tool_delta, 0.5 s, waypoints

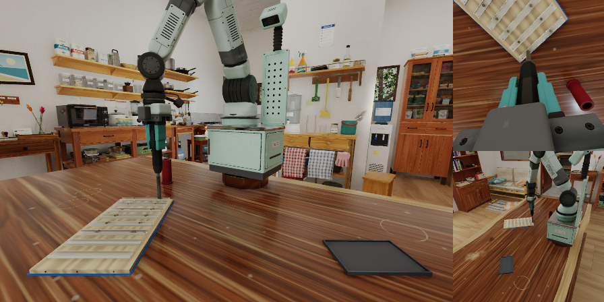R -214 84 616, 0 100 0, -85 0 53, 29. Camera 270, 0 16 99, 100 -1 0

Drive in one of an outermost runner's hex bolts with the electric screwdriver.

R499500506500500500471
